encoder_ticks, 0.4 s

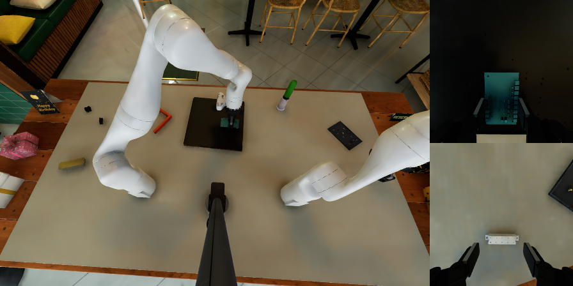R joints -59 34 18 117 -19 32 156, 180 -698 57, 0 0 -100, 91 -42 0, 71. L joints 51 46 6 90 -6 45 -129, 414 -52 47, 0 0 -100, 100 -5 0, 52. Camera -98 3 805, 45 2 -89, 5 -100 0
1378,2433,2254,3382,1829,2410,3822,71,2628,2568,2121,3074,1975,2556,583,52

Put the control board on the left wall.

1378,2433,2254,3382,1829,2410,3821,71,2628,2574,2121,3075,1973,2548,583,42
